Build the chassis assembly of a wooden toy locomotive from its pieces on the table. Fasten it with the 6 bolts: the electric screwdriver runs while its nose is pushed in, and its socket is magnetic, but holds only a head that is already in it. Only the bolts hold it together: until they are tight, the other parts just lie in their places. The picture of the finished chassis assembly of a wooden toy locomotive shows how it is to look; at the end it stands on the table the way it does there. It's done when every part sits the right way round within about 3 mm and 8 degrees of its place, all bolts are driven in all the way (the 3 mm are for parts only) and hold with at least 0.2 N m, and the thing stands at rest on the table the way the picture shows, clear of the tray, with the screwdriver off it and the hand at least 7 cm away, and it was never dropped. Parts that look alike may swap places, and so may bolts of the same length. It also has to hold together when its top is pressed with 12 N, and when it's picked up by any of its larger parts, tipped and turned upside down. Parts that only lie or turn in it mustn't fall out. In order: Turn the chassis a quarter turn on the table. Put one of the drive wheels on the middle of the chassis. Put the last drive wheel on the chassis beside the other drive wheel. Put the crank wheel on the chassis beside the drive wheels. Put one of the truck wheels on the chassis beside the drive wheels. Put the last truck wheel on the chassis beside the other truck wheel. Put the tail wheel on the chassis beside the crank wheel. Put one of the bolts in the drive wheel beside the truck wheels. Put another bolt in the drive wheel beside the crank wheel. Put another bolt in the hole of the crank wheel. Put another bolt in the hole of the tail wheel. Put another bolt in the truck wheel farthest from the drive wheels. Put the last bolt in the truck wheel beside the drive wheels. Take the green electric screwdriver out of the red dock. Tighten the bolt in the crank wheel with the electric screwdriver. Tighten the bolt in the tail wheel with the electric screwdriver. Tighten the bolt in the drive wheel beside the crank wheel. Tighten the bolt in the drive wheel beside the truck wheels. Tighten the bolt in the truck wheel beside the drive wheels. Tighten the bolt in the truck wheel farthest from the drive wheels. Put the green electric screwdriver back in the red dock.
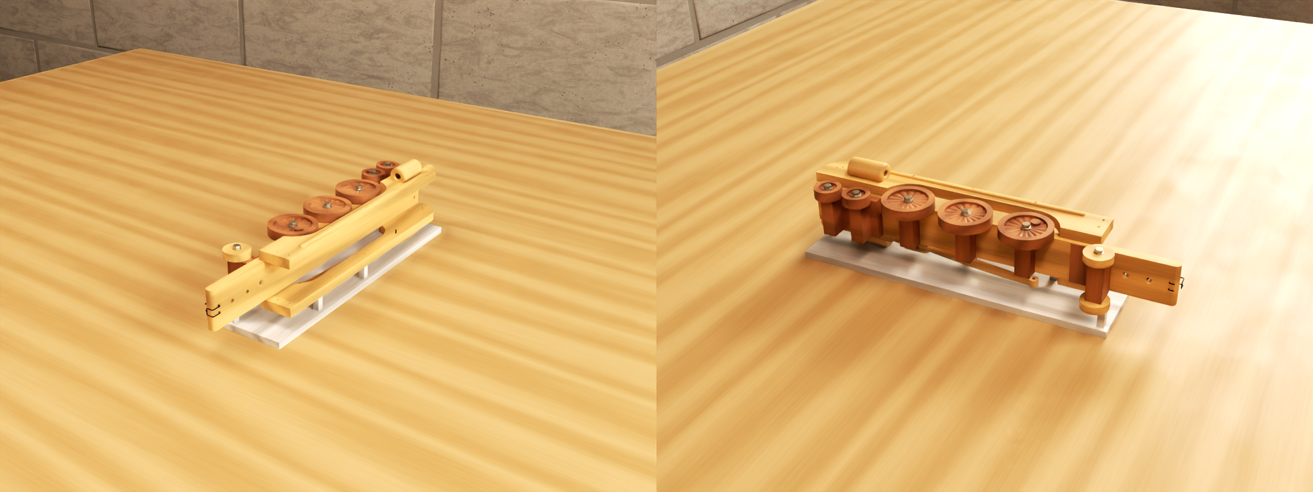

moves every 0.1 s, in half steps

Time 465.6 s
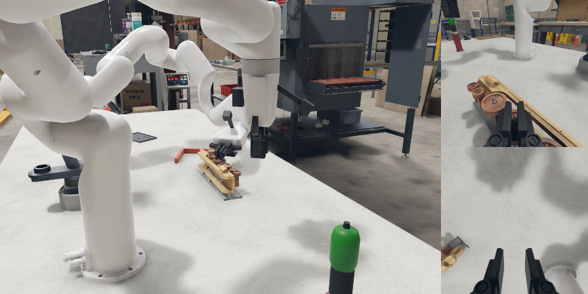C517 R522561435501600500473500404026e435481374 L500591521467514407406502534006e444510597

hold
hold
hold
L500496500
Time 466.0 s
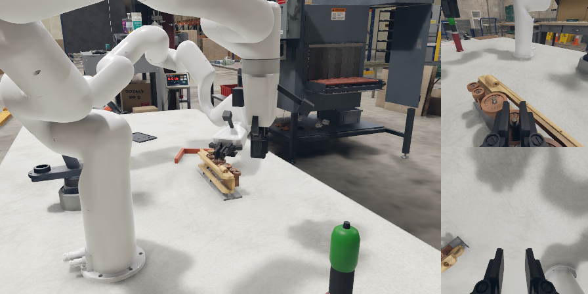C517 R522561435501600500473500404026e435481374 L500591521467514407406502534012e444510597

L500490500
L500482500
L500480500
L500484500
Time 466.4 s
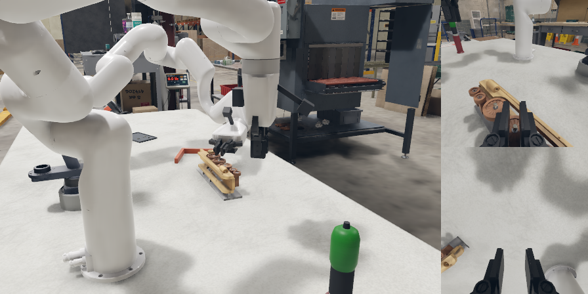C517 R522561435501600500473500404026e435481374 L500588521467514407406502534012e443509597

L500490500
hold
hold
hold
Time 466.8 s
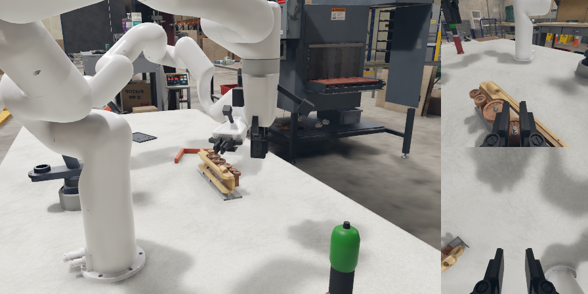C517 R522561435501600500473500404026e435481374 L500587521467514407406502534012e442508597

hold
Le495508516
hold
hold
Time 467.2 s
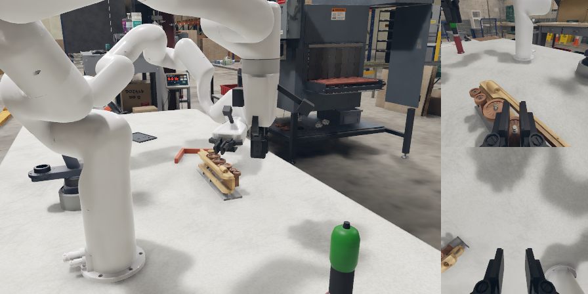C517 R522561435501600500473500404026e435481374 L500587521467514407406501534012e442509599

hold
hold
hold
hold
